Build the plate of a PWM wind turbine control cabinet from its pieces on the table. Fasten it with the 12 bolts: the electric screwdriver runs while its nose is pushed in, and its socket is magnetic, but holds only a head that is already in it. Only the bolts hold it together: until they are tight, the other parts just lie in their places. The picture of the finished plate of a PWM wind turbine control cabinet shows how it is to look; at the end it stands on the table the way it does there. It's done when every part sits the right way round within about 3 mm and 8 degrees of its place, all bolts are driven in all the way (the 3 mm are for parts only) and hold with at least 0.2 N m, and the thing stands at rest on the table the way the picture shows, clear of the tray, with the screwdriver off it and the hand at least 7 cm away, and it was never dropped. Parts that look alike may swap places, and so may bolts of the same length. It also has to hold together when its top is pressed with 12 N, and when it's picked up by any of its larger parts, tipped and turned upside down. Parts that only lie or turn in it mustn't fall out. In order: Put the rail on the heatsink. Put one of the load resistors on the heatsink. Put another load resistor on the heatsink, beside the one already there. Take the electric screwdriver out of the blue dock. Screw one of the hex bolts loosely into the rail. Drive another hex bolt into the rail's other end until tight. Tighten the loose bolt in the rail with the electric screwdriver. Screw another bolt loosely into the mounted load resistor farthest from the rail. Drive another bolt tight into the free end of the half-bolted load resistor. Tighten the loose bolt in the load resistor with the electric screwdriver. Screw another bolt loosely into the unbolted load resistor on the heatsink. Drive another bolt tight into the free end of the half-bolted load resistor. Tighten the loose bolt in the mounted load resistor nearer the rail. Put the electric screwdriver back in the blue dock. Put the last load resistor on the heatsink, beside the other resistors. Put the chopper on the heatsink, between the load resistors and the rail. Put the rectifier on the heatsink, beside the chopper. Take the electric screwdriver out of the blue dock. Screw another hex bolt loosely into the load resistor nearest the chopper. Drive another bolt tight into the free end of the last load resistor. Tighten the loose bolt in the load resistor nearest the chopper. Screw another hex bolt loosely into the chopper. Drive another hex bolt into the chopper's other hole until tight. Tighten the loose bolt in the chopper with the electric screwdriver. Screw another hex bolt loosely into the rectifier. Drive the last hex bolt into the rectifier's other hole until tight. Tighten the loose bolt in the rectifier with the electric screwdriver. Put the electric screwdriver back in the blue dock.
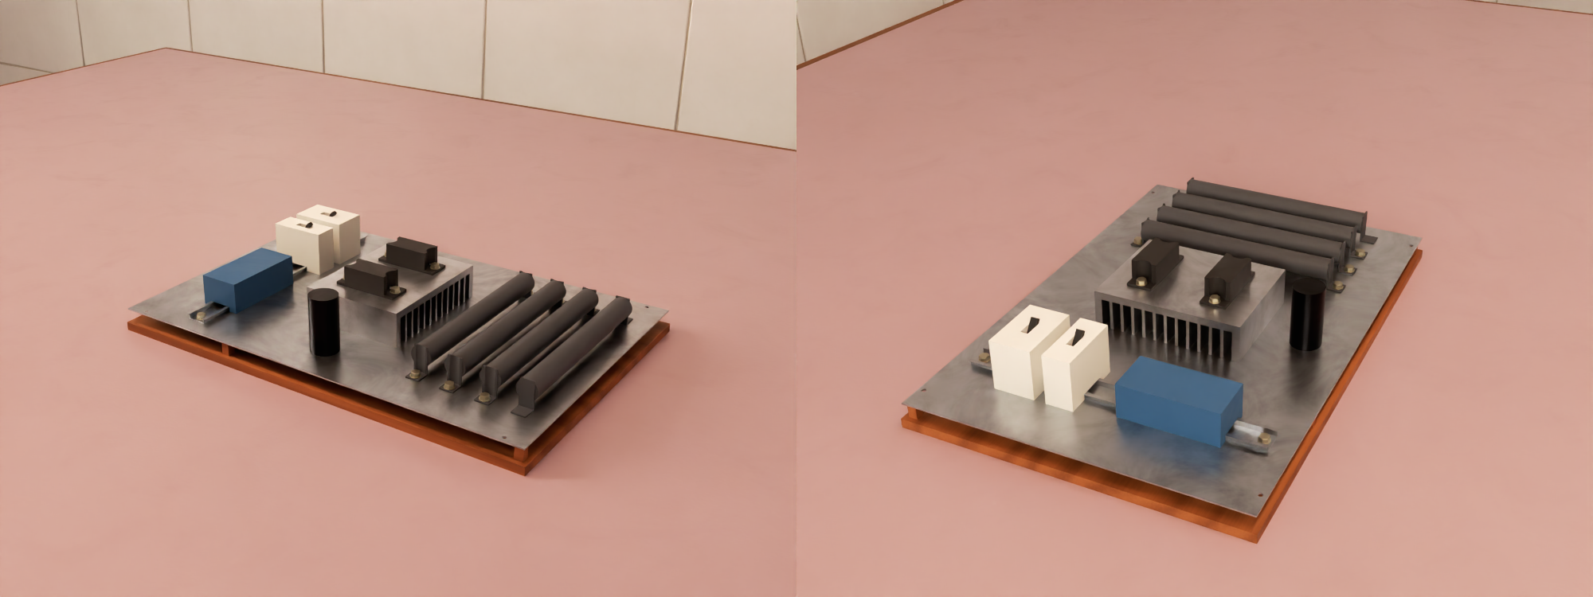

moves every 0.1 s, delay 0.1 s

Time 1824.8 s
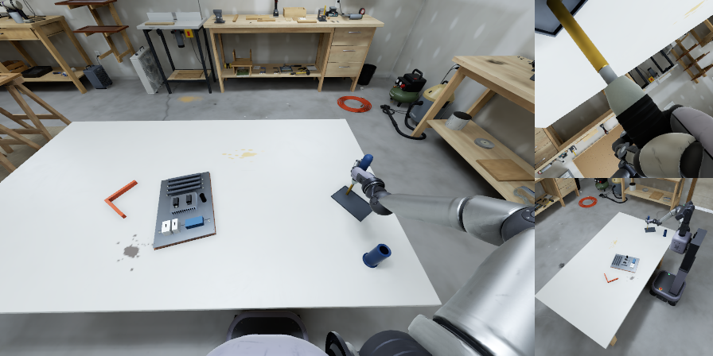C550 R595629370563508577423519561000t514555598i517560604m504532601r490544600e598564274 E500550

R499496499m500497499
R499494499i499493499
hold
hold
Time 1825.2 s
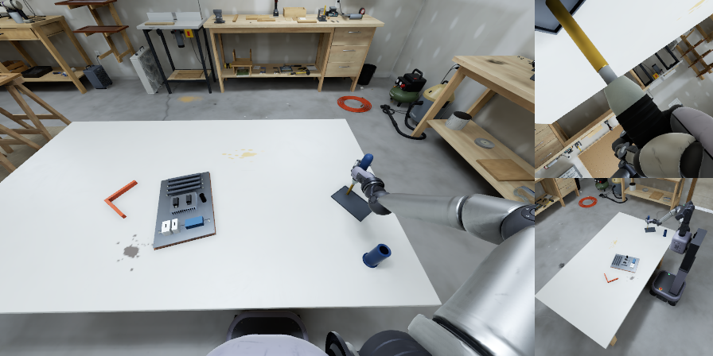C550 R595629370565507576425519563000t514555598i517560605m504532602r490544600e597563274 E500550

Rm501496497
hold
hold
hold
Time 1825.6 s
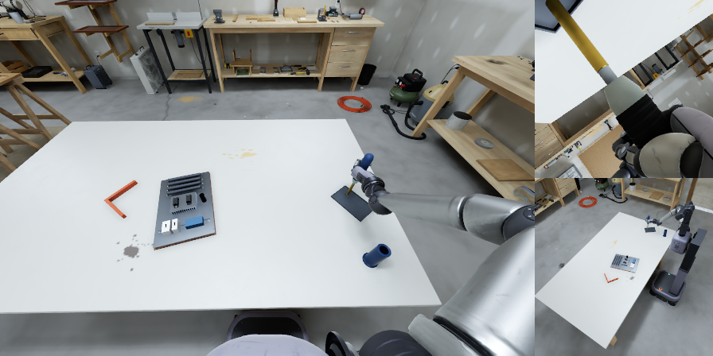C550 R595628370565507576425519563000t513555598i517560605m504531601r490544600e597563274 E500550

Rm500497499
R499498500
R499497500
R498497500500497501500
R497497501500494501500
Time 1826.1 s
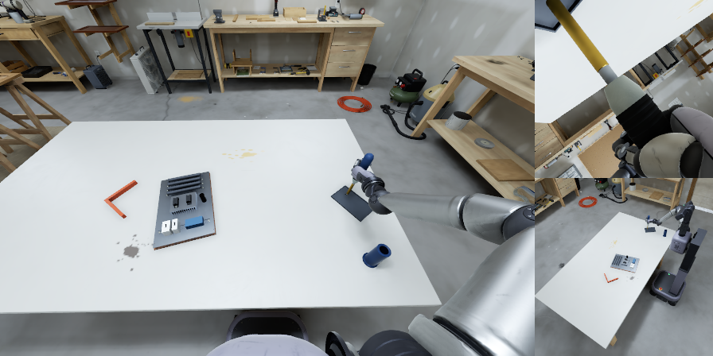C550 R595628370565507576425519563000t514555598i517560605m504532602r490544600e597563274 E500550

R496498502500488501500
R495498503500482500500
R495499503500478500500
R495499503500476500500
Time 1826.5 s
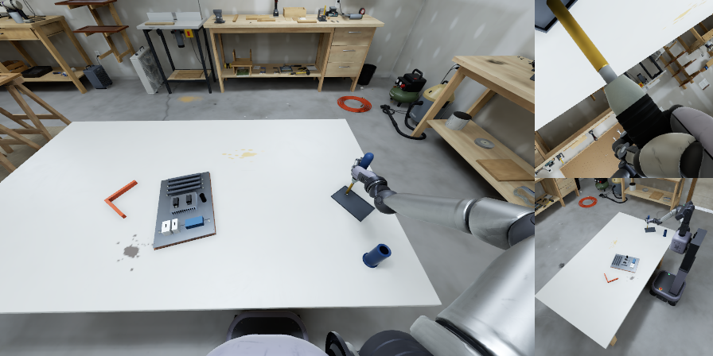C550 R593628371554507584417518552000t514555598i517560605m504532602r490544600e599564272 E500550

R495499503500476500500
R494499503499476500500
R493500502499476499500e493501511
R491500501499475500500
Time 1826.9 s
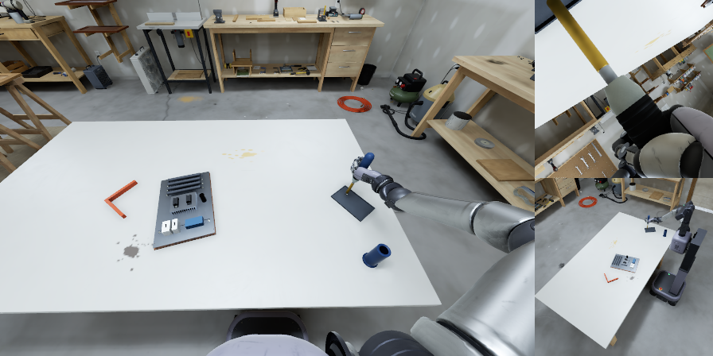C550 R591628373530507595406518529000t514555598i517560605m504532602r490544600e600567271 E500550

R491500501499475500500
R491499500499474500500
R491499500499475500500
R491499499499476500500
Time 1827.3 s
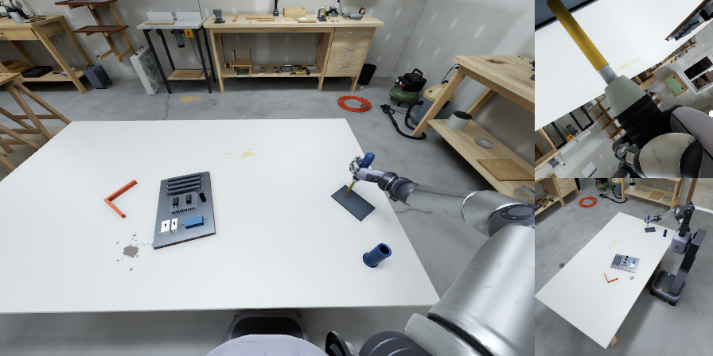C550 R588627374503507600402519502000t514555598i517560605m504532602r490544600e596566277 E500550

R492499499499480500500
R494499499499485500500
R496499499
R497500499
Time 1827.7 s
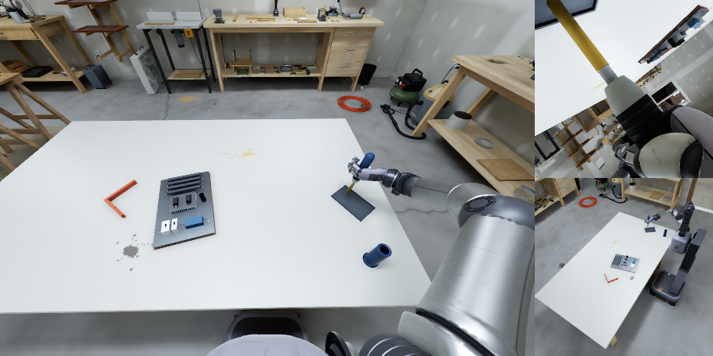C550 R586628374482508598404519481000t514555598i517560605m504532602r490544600e592570283 E500550

R498501499
R499502499
R499502499
Rm501496497
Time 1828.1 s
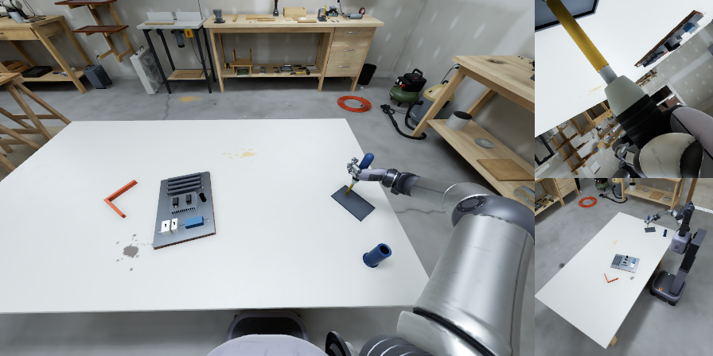C550 R585628374480508598404518479000t514555598i517560605m504532602r490544600e591572284 E500550

R500502499500502499500
R502501499500506499500t501510494
R504501499500512500500i500493499m500497499
R506501499500518500500m500498499
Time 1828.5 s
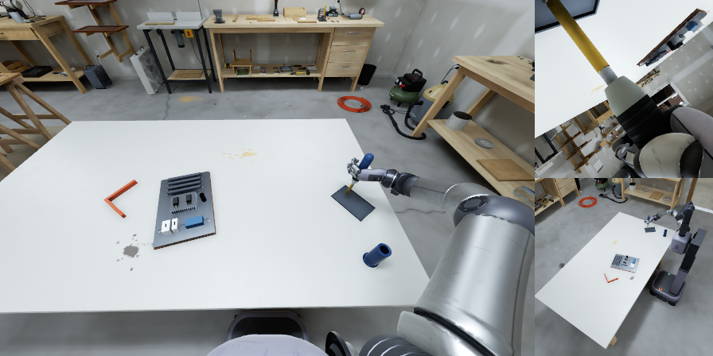C550 R586628374484508598403519482000t513555598i517560605m504531601r490544600e591571284 E500550

R507501498500522500500e517490478
R506499497500524500500m500497498
R505499496500525499500
R505499496500525499500
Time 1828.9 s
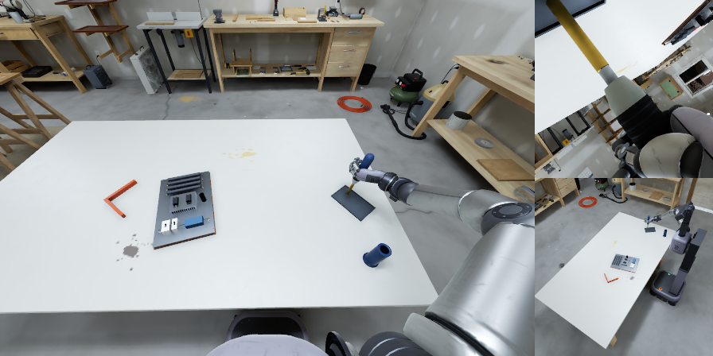C550 R589629374507508599402518506000t514555598i517560605m504532601r490544600e596568278 E500550

R505499496500524500500
R505499496500524500500
R504499495499524500500
R503499495499524500500
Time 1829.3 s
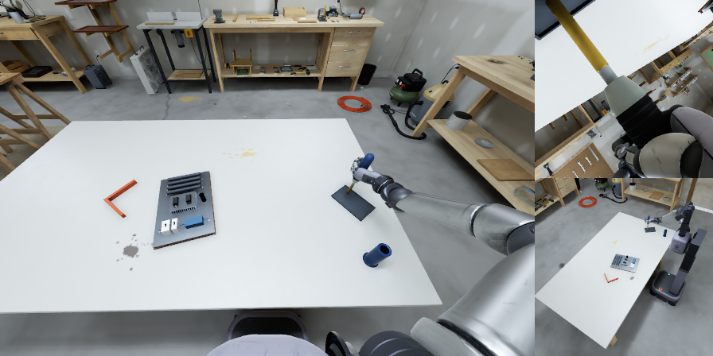C550 R592628373534507594407518533000t514555598i517560605m504532601r490544600e601568270 E500550

R503499495499524500500
R503499495499523500500
R503500495499520499500e495495508
R503499495499515499500
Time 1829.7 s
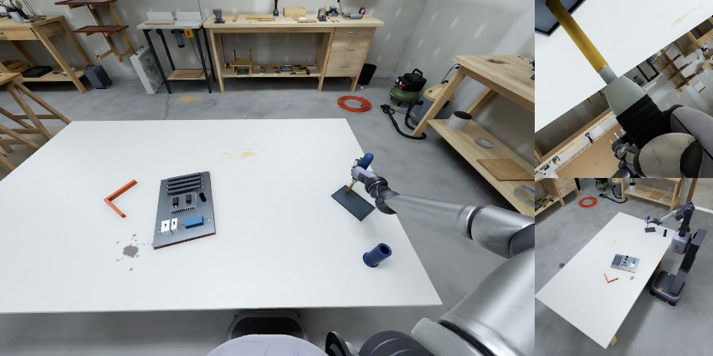C550 R594628371557507582418518555000t514555598i517560605m504532601r490544600e601568270 E500550

R501499496499509500500
R500498497i500493498
R499496498
R499494499
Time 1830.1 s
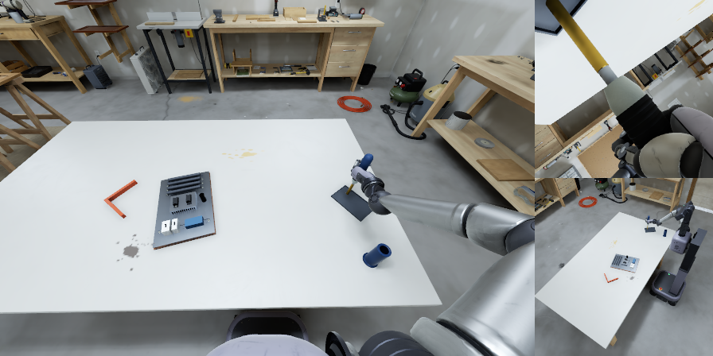C550 R595629370565508576424519563000t514555598i517560605m504532601r490544600e600567271 E500550

hold
R499496499i500494499
hold
hold
hold
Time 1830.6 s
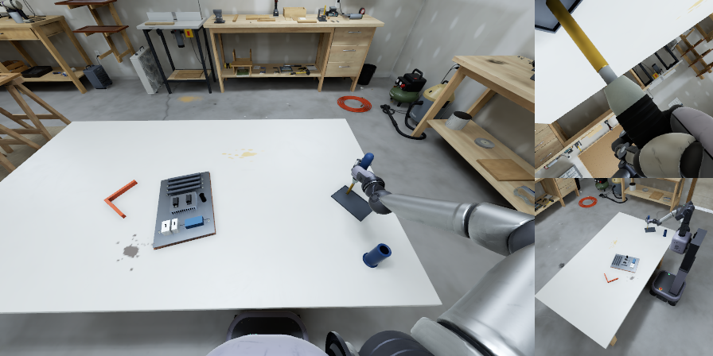C550 R595628370565508576425519563000t514555598i518560605m504532602r490544600e600567271 E500550

Rm500497499
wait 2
R499497499
R498497499500498500500
R497498500500495500500m500496497
R496498502500488500500
R495498504500482501500
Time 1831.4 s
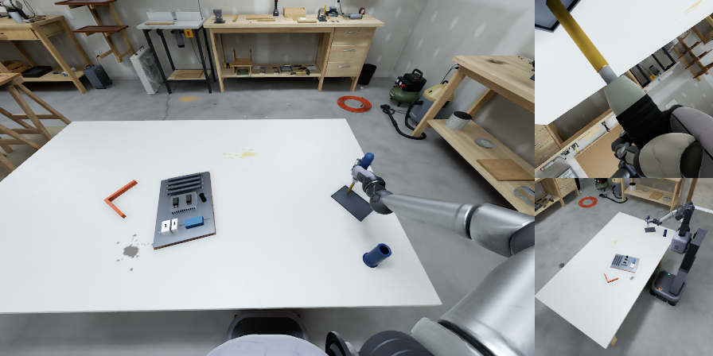C550 R594627370563507578423519561000t514555598i518560605m504532602r490544600e601567270 E500550

R495498504500478501500m500497499
R495498503500477500500
R495499502499476499500
R494500502499476499500m500496498
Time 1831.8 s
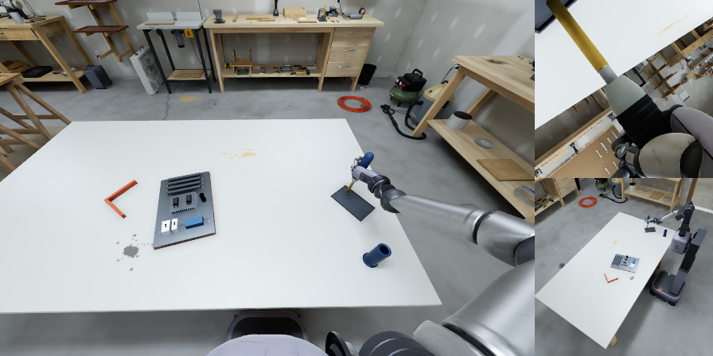C550 R592627372543507590411518541000t514555598i518560605m504532602r490544600e603570267 E500550

R493501502499476500500
R492501502499475500500
R491500502499474500500
R491500501499474500500m500496497
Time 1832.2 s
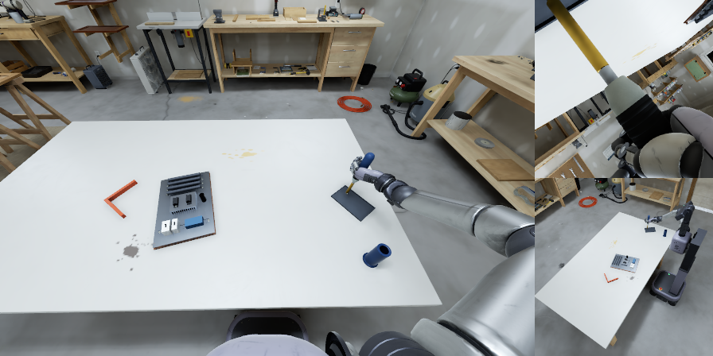C550 R590627374518506598403519517000t514555598i518560605m504532602r490544600e601570270 E500550

R491500500499475500500
R491499499499476500500
R492499499499480500500
R494499499499485500500
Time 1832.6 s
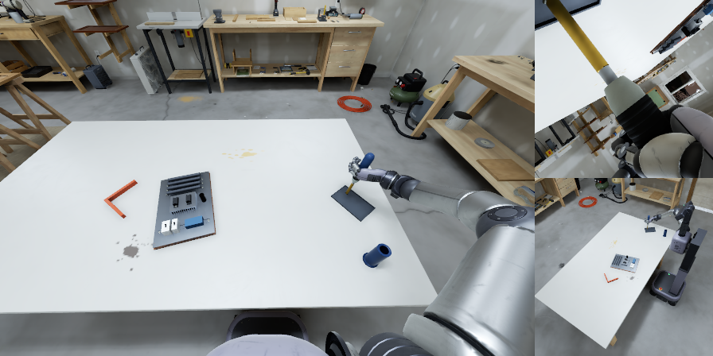C550 R587628374491507599402519490000t514555598i518560605m504532601r490544600e596570278 E500550

R495499499499490500500
R497499498
R498500499
R499502499
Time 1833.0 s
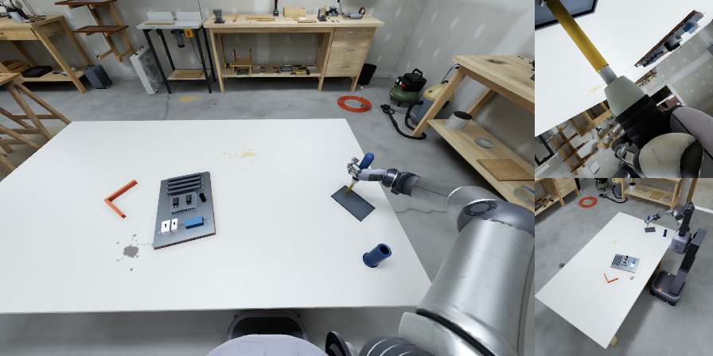C550 R585628374480508598404519479000t514555598i518560605m504532601r490544600e593573282 E500550

R499502499m500497499
R499502499500501499500
R500501500500503499500
R502501501500507500500m500496497
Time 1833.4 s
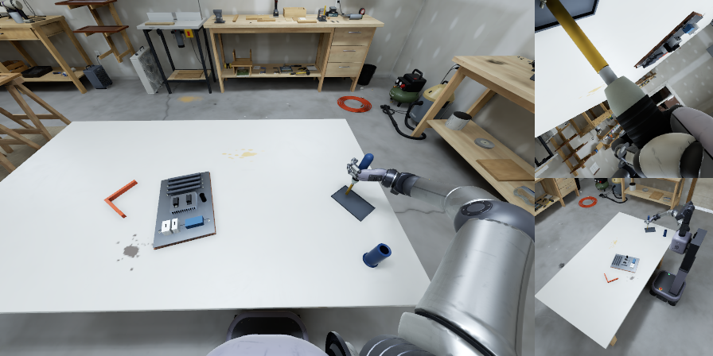C550 R585629374480508598404519479000t514555598i518560605m504532602r490544600e593574283 E500550

R503501503500513500500
R505501504500519500500e513493484
R505500505500522500500
R505500504500524500500m500497499
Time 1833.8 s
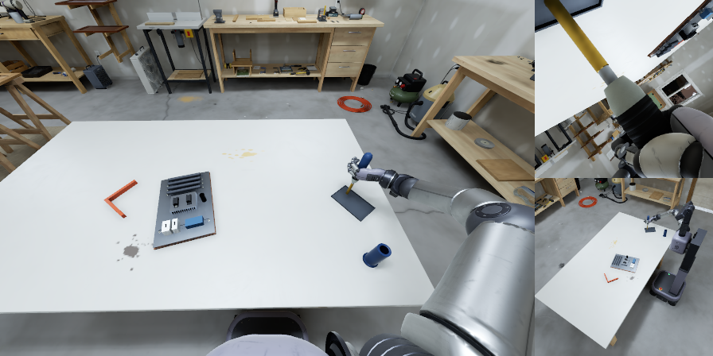C550 R587629375494508600402519493000t514555598i518560605m504532601r490544600e594572280 E500550

R504499504500525500500
R504499503500526499500
R503499503500526499500
R503499502499525500500m500496497
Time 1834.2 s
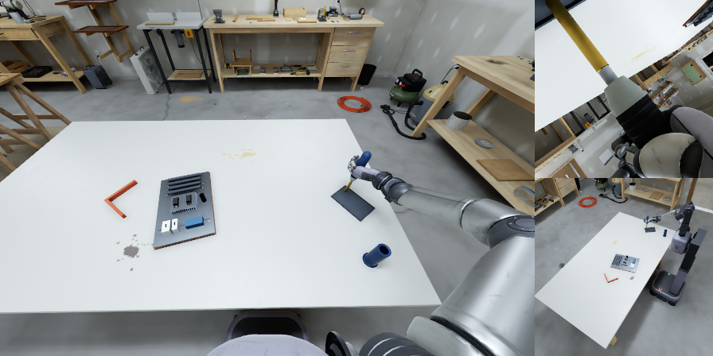C550 R590629377522507597404519521000t514555598i518560605m504532602r490544600e599571274 E500550

R503499502499525500500
R502499502499524500500
R502499501499524500500
R503499501499524500500m500497499
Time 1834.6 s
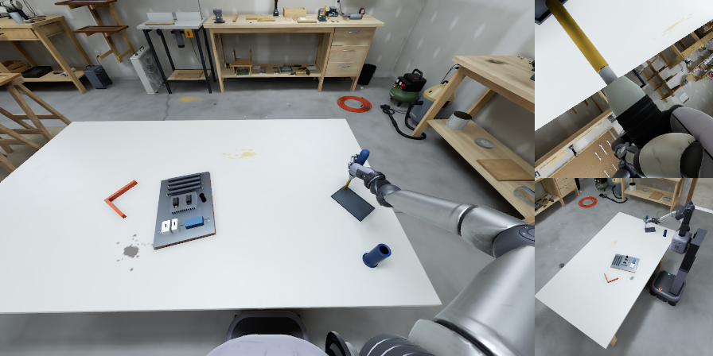C550 R592629378548507588413518546000t514555598i518560605m504532601r490544600e601573271 E500550

R504500502499520500500
R504500504499513499500
R505499506499507500500
R505498507m500496497
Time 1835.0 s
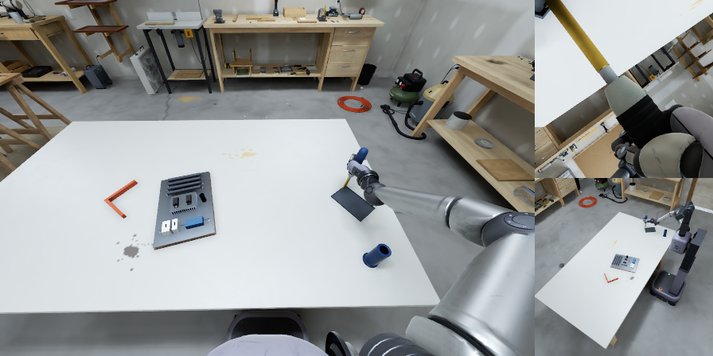C550 R594629379564507577424519562000t514555598i518560605m504532602r490544600e598571276 E500550

R504498506
R502498504
hold
Rm500497499
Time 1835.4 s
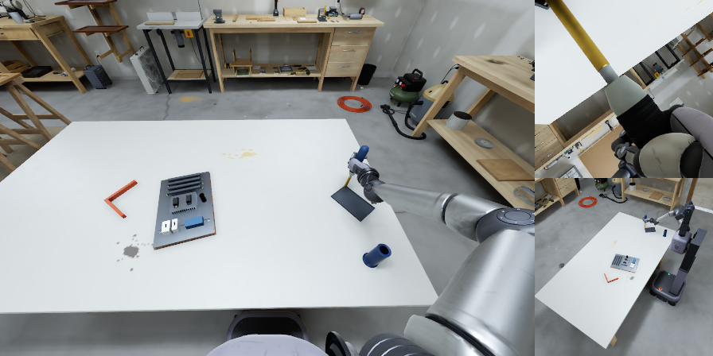C550 R595629381565508576425519563000t514555598i518560605m504532601r490544600e596571277 E500550

R499498500
hold
Ri499494499
Rm501496497
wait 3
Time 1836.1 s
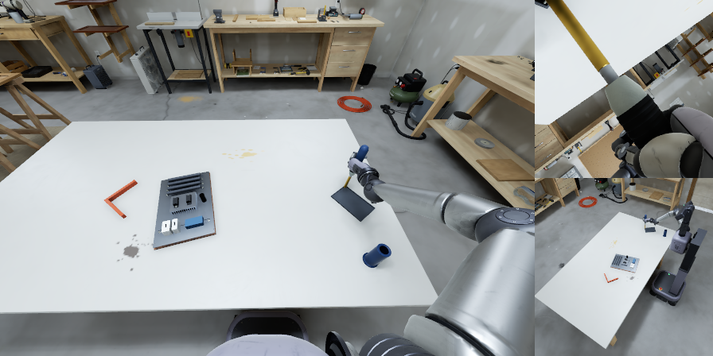C550 R595629381565508576425519563000t514555598i518560605m504532601r490544600e596571278 E500550

Rt502510494m500497499
hold
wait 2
R498496498
R497493497
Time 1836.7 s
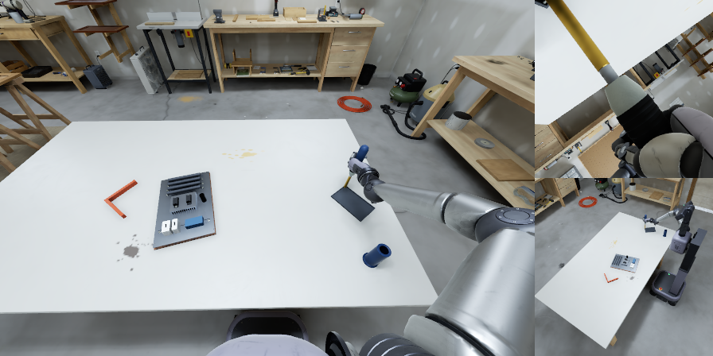C550 R595629381565508576425519563000t514555598i517560605m504532602r490544600e596571278 E500550

R496491496
R497491496
R498492496
hold
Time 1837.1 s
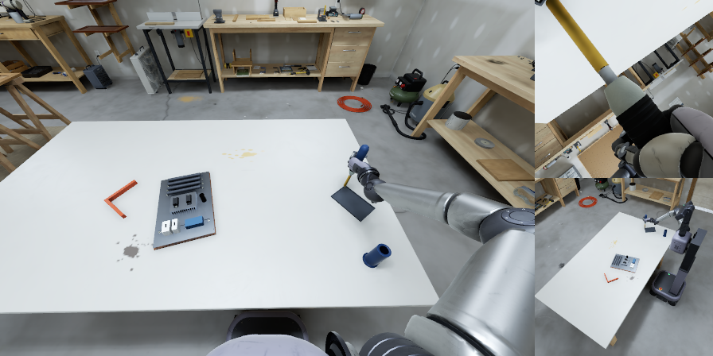C550 R594627380565508576425519563000t514555598i517560605m504532602r490544600e597570277 E500550

Rm501496497
hold
hold
Rm500497499
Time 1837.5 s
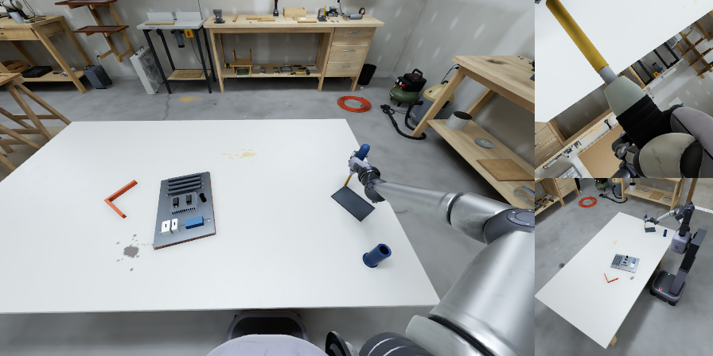C550 R594626380565508576425519563000t514555598i517560605m504532601r490544600e597569276 E500550

Ri499493498
hold
Re497495503
Rm501496497e490486509
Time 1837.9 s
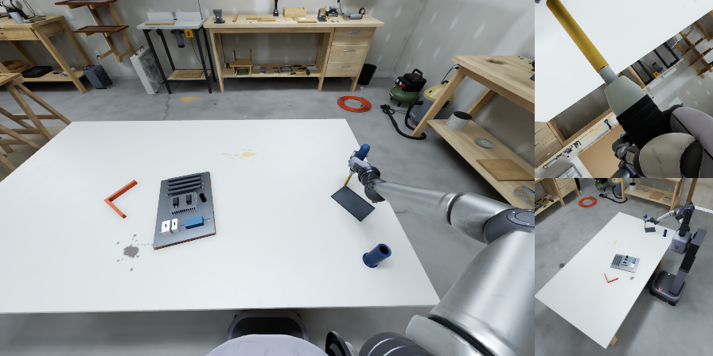C550 R594626380565508576425519563000t514555598i517560604m504532602r490544600e597569276 E500550

Re484479515
Re478475519
Re474474521
Rm500497499e470475522
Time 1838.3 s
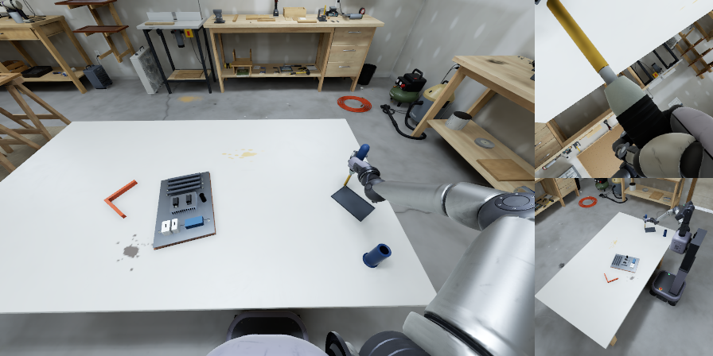C550 R594627380565508576424519563000t514555598i517560604m504531601r490544600e593564280 E500550

Re467477523
Re470482520
hold
Rm501496497
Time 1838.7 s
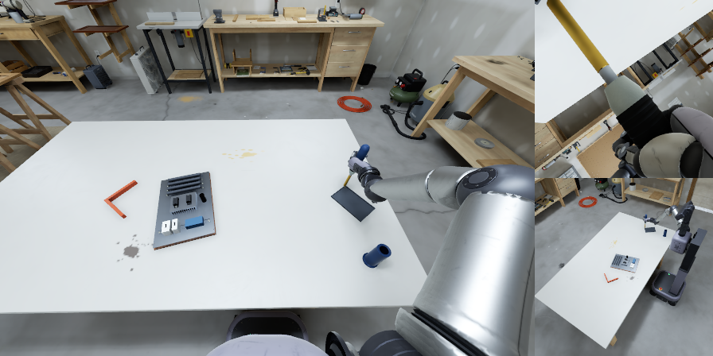C550 R594627380565508576424519563000t514555598i517560604m504532602r490544600e584557287 E500550

hold
hold
Ri500493499m500497499
Rm500498499
hold
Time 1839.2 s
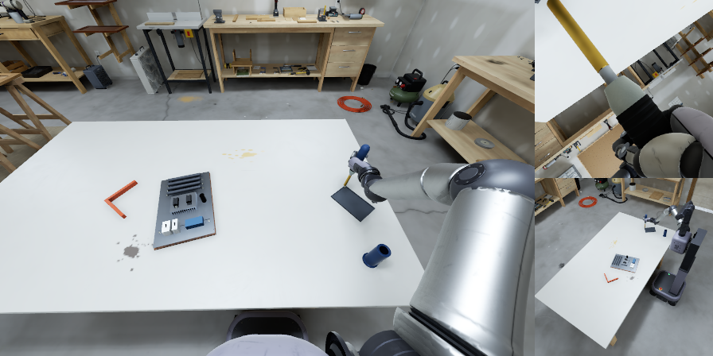C550 R594627380565508576425519563000t514555598i517560604m504531601r490544600e581556288 E500550

R499498499m500496498
R499498499499499500500
R498498498
R497499496498496499500
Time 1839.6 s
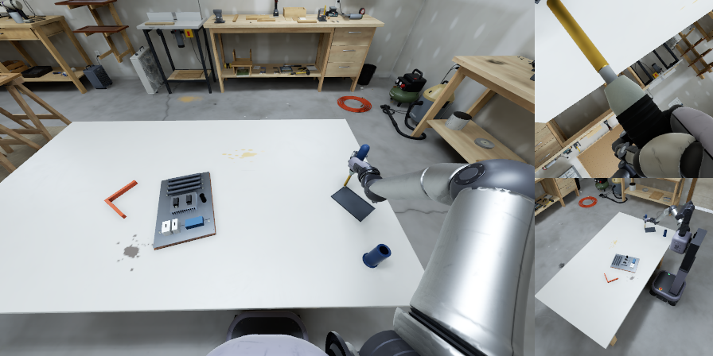C550 R594627380565508576424519562000t514555598i517560605m504532602r490544600e581556288 E500550

R495500494497492499500
R493501491495487497500
R491501489493483496500
R490502486491480495500
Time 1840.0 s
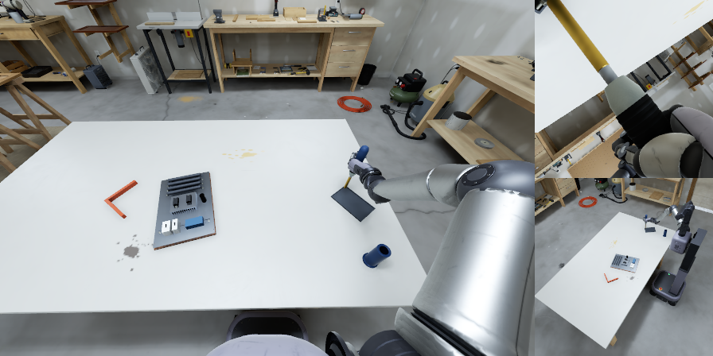C550 R593627378557509581419523554000t514555598i517560605m504532602r490544600e582555287 E500550

R489502486490478494500
R489504485490477494500
R488504486490477494500
R488504486489477494500
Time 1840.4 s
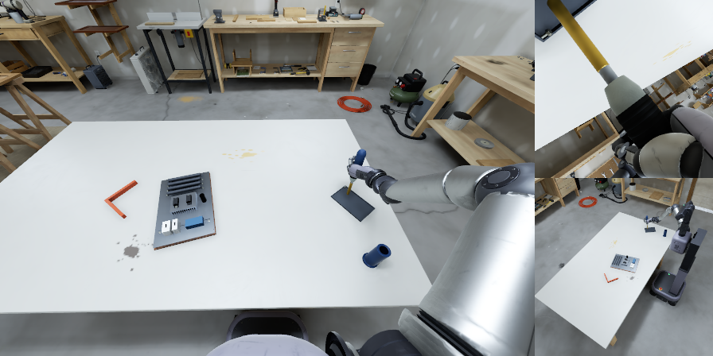C550 R589629374537515592411533531000t514555598i517560605m504532602r490544600e585553284 E500550

R488503487489477493500t501510495
R489503487489477493500m501496497
R489504487490477493500t501511494
R489503487490477493500t501515491i500494499
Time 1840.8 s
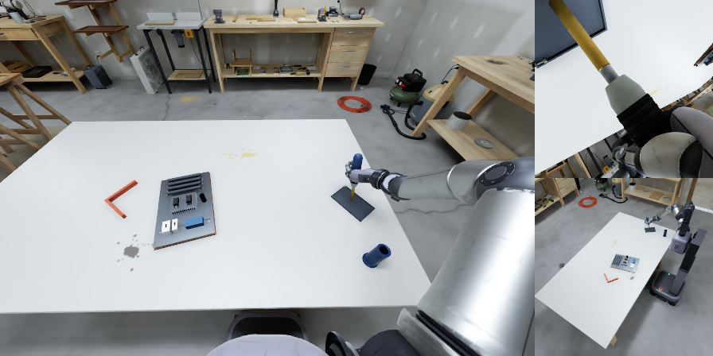C550 R585630371515524596409541504000t514552600i517559605m504532601r490544600e583551284 E500550

R488504486491477493500t502516490m500498499
R488504487493477491500
R488504487495477490500t502513492
R488503487496477489500t501511494m500496498
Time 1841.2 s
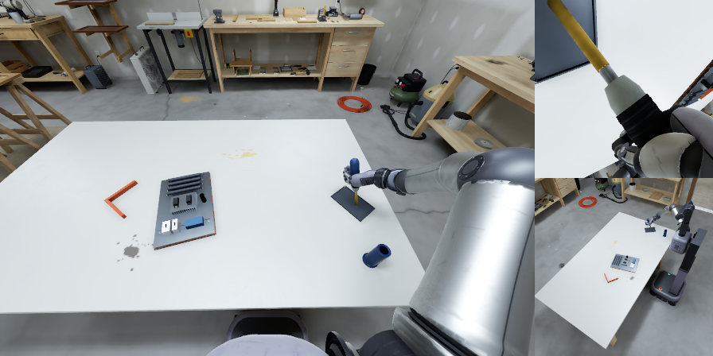C550 R581633367493532595415548477000t514555598i517560605m504532602r490544600e579550287 E500550

R488503487497477489500
R488503487497477489500t501512493
R488503488497477489500t501514492
R488503489497477488500t501514491
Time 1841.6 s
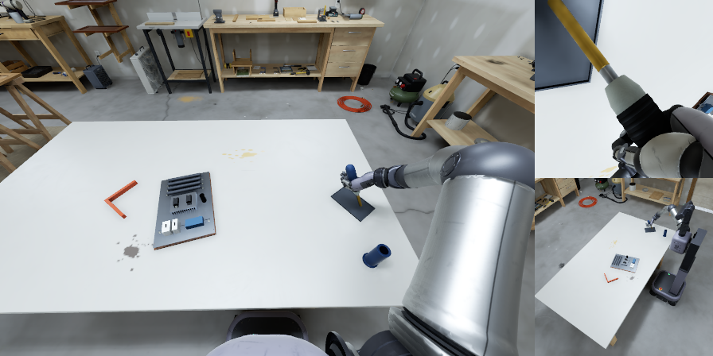C550 R577634363474537589430557456000t514553599i517560605m504532602r490544600e574550290 E500550

R487504489497477488500
R488504488497477488500
R488504488498477489500t501512493
R488503488498477489500t501511494
